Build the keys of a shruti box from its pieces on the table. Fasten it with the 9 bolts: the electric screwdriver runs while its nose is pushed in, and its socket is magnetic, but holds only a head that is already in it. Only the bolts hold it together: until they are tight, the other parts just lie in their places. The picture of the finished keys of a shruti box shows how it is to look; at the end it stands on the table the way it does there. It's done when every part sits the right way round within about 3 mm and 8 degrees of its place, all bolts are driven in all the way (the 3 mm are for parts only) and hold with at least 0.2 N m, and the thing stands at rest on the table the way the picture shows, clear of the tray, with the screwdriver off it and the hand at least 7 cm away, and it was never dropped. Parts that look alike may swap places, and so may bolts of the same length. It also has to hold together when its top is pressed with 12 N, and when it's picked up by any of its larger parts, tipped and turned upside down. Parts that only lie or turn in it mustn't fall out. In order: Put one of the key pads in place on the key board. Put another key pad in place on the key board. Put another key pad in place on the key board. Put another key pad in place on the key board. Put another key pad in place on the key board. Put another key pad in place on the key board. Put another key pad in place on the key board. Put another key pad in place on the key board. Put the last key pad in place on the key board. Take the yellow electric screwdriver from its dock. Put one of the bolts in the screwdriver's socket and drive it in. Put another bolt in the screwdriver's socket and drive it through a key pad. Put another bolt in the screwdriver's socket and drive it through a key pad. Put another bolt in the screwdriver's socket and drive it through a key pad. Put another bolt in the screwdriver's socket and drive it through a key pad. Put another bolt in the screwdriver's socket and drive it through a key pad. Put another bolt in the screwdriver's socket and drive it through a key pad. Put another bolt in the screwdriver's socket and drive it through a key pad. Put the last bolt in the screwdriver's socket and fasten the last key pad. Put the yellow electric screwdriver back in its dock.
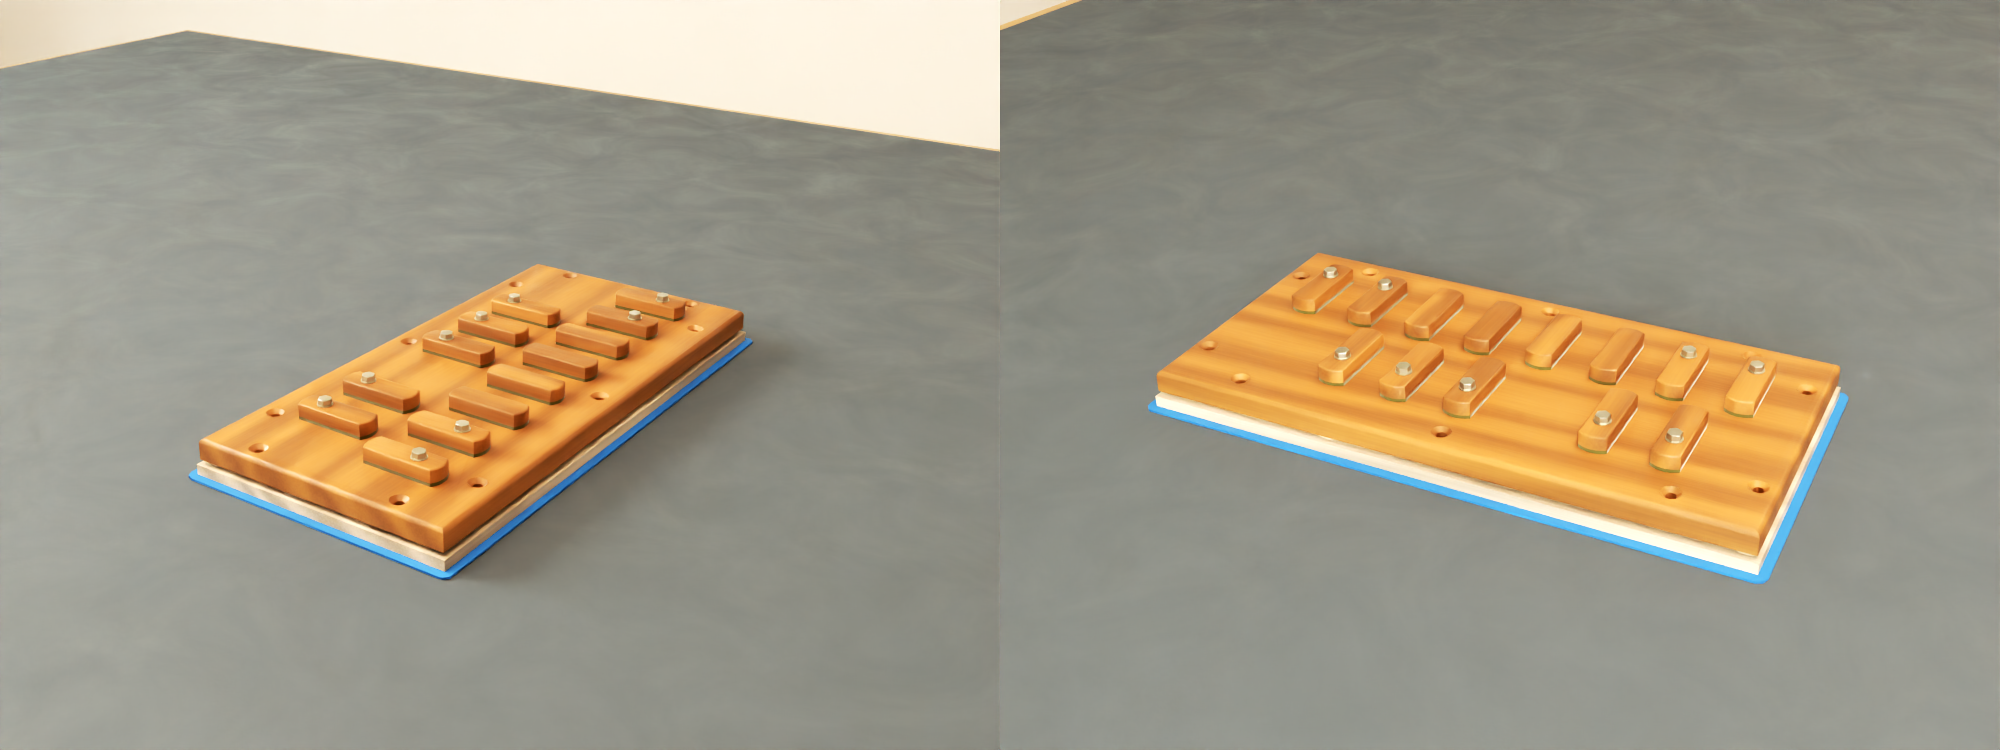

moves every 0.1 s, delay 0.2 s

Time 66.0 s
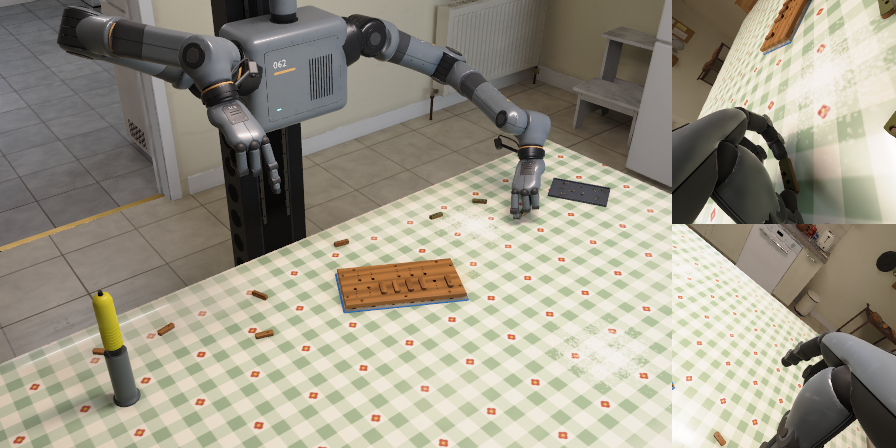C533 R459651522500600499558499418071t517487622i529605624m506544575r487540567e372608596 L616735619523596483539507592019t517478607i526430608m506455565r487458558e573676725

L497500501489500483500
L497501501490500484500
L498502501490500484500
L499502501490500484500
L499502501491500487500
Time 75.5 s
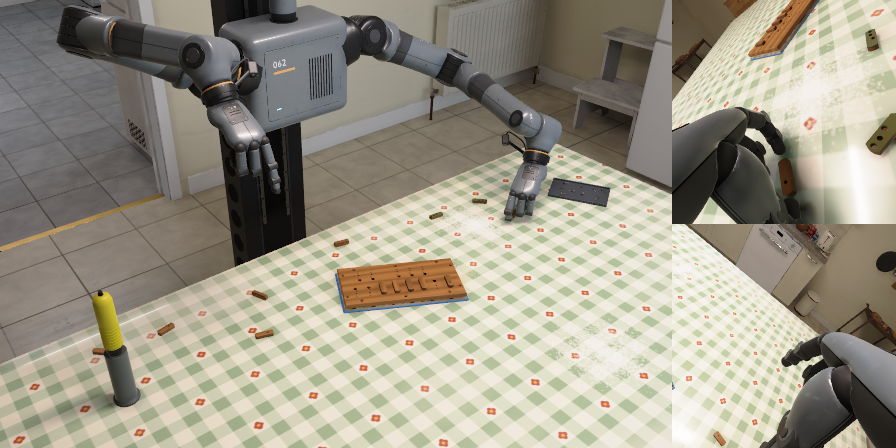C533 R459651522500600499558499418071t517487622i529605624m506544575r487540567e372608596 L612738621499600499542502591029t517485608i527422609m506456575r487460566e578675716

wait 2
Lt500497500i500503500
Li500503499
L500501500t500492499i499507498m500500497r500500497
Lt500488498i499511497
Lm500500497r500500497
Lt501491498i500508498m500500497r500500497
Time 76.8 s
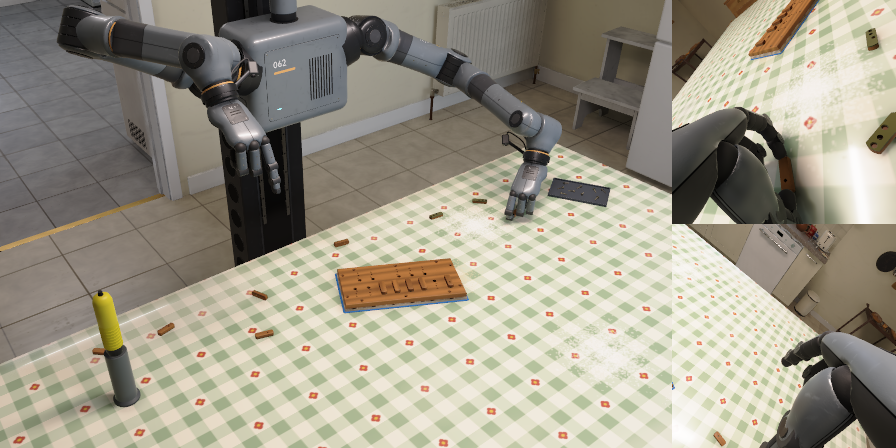C533 R459651522500600499558499418071t517487622i529605624m506544575r487540567e372608596 L612738621499600499542502591018t517477607i526429608m506456569r487460561e578675716

L500493501m500500497
L500490501
L500489500m500499498r500499499
L500490500
L500494500r500499499
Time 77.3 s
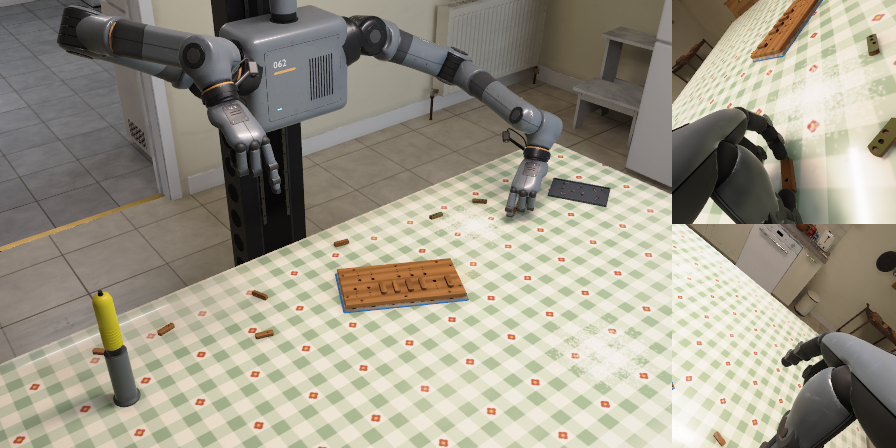C533 R459651522500600499558499418071t517487622i529605624m506544575r487540567e372608596 L612734621499600499542502591017t517476608i526430609m506456564r487459558e578674717

Lr500499499
hold
hold
hold
L500499500
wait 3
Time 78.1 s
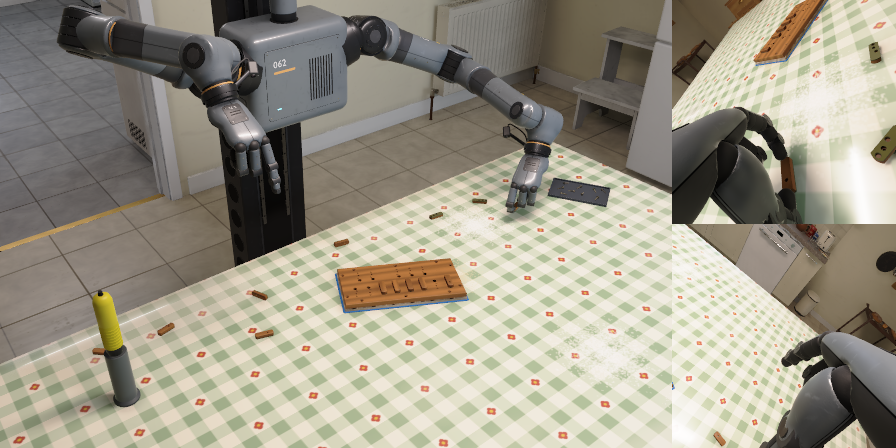C533 R459651522500600499558499418071t517487622i529605624m506544575r487540567e372608596 L612732621499600499542502591017t517476608i526430609m506455564r486457556e578673718

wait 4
L499497500
L497486498
L493474493500499500500
L487466485500497500500i499510495
L481466479500494500500
L474474473500491500500
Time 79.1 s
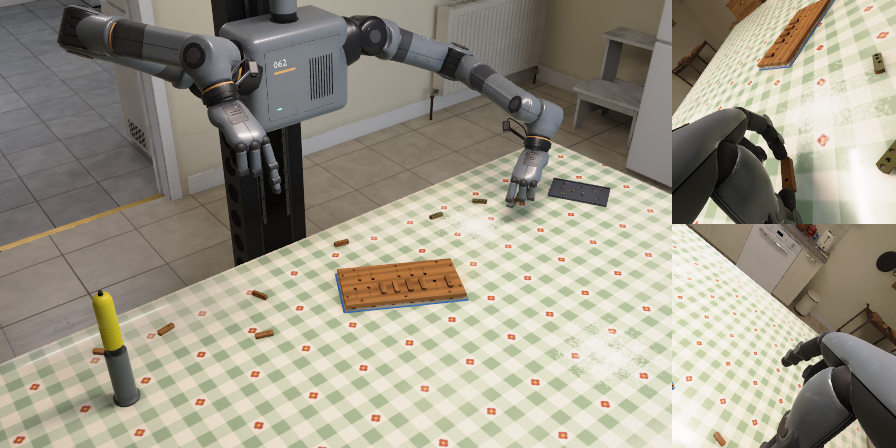C533 R459651522500600499558499418071t517487622i529605624m506544575r487540567e372608596 L610725619499600499541502591017t517476608i526430609m506455564r486457556e579670718

L469485469499488500500i499510496
L466493467499486501500
L465498467499486501500
L465498466499486500500
L465498466499486500500
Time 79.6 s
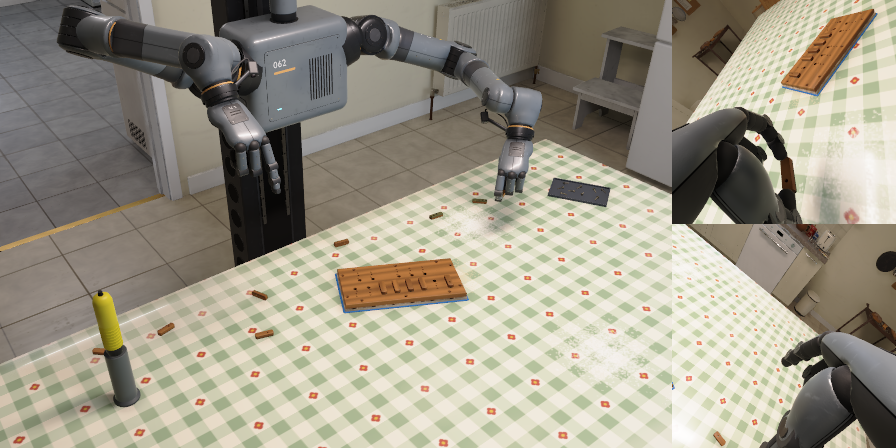C533 R459651522500600499558499418071t517487622i529605624m506544575r487540567e372608596 L594715604499600498522502598018t517477608i526430608m506455564r486457556e581671713

L465499467499485500500
L465501467499485500500
L464500466499486500500
L464499465499486500500
L464499465499485500500t502491498
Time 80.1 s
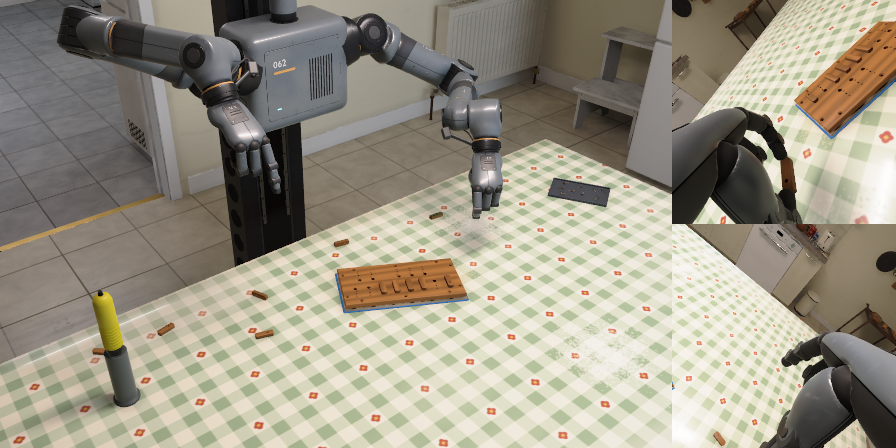C533 R459651522500600499558499418071t517487622i529605624m506544575r487540567e372608596 L575714586499600497495503600018t517477608i526430608m506455564r486457556e578682697

L464499466499486500500
L464502467500486499500
L466508468500487499500
L471521473499490500500
L478531480499494500500
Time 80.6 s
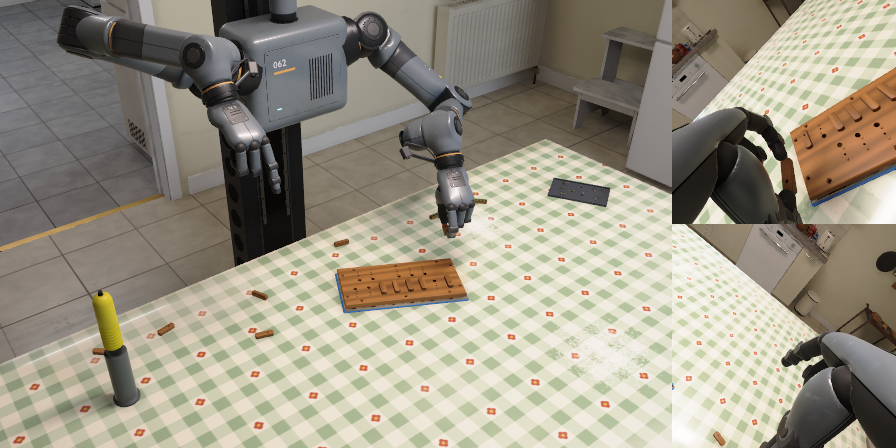C533 R459651522500600499558499418071t517487622i529605624m506544575r487540567e372608596 L555715568500600497469503595018t517477608i526430608m506455564r486457556e569690674

L487532488499497500500
L495525494t503490497
L498514498
hold
hold
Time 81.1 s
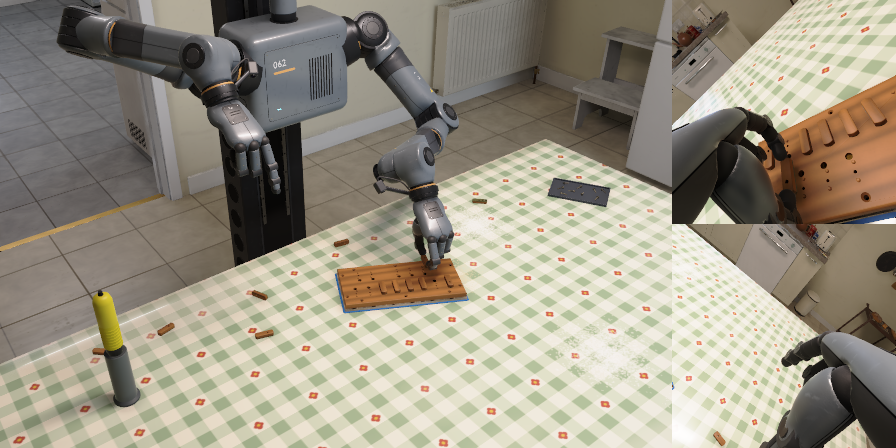C533 R459651522500600499558499418071t517487622i529605624m506544575r487540567e372608596 L547729560500600496461503592018t517477608i526430608m506455564r486457556e562694669

hold
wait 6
Lt501490497
hold
hold
Lt502490497
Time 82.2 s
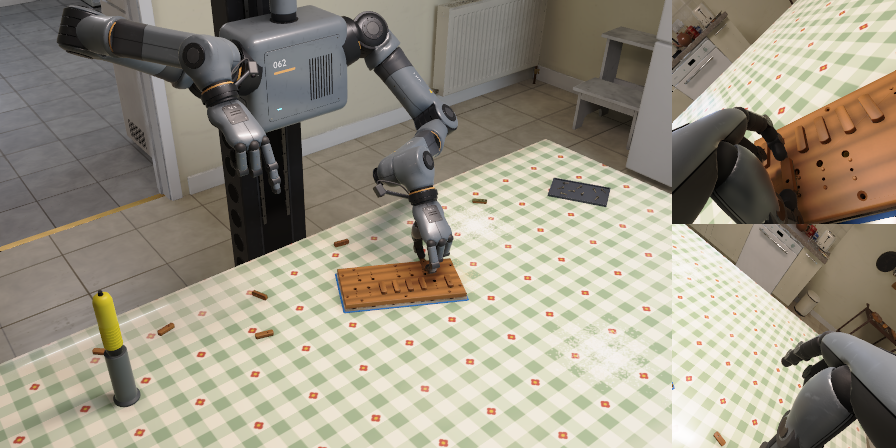C533 R459651522500600499558499418071t517487622i529605624m506544575r487540567e372608596 L547729560500600496461504592018t517477608i526430608m506455564r486457556e562695669

hold
L500501500
L500504500500502500500
L500507500500503500500
L500507501
L500505501500501500500
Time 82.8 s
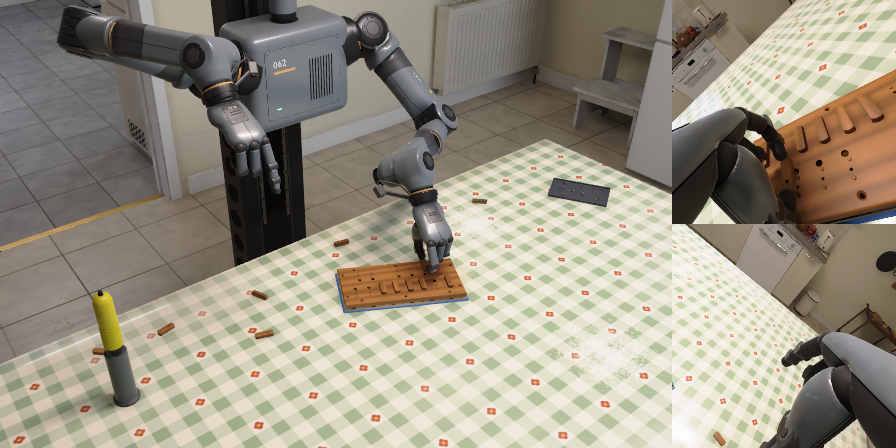C533 R459651522500600499558499418071t517487622i529605624m506544575r487540567e372608596 L547730560500600496463504593018t517477608i526430608m506455564r486457556e562695670

L500503500
L500503499
L499502499
L499502500
hold
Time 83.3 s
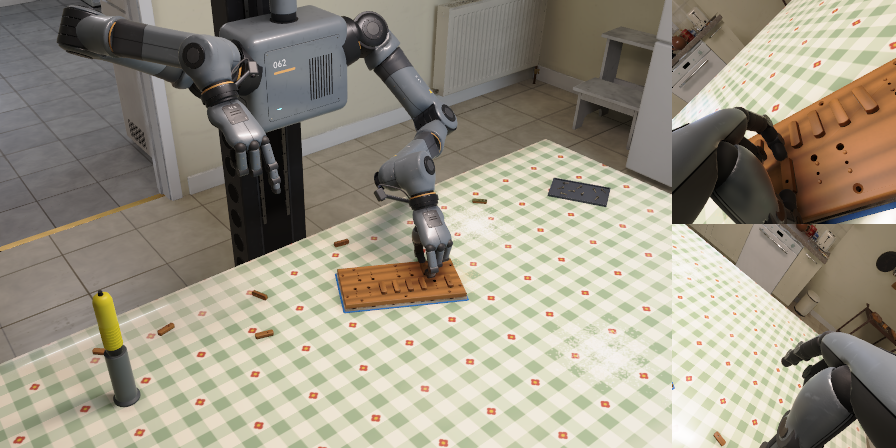C533 R459651522500600499558499418071t517487622i529605624m506544575r487540567e372608596 L547732560500600496464504593018t517477608i526430608m506455564r486457556e562695670

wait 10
Lt502494498i500507497
Lt500498500i500502500
Lt500501500i500499500
Lt500502500i500498500
Lt500503500i500497500
Lt500503500i500497500
Lt500503500i500497500
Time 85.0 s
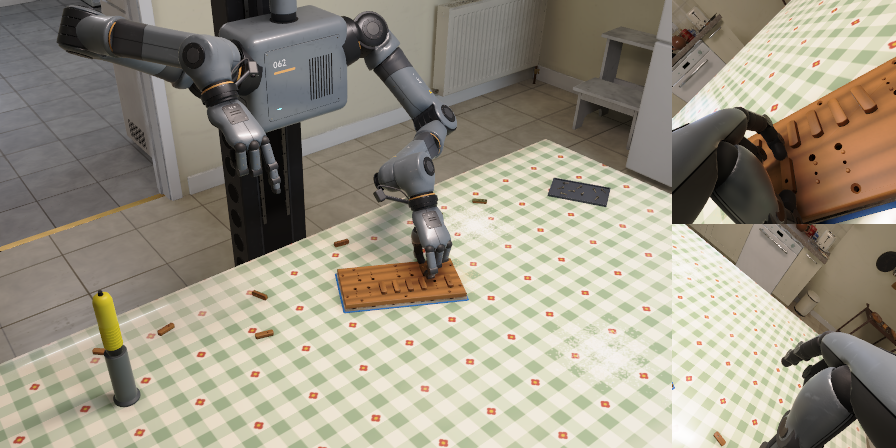C533 R459651522500600499558499418071t517487622i529605624m506544575r487540567e372608596 L547733560500600496464504593020t517478608i526429608m506455564r486457556e562695670

Lt500503500m500501504r500501503
Lm500500506r500502506
Lm500500506r500502508
Lm500500506
Lm500500505r500500505
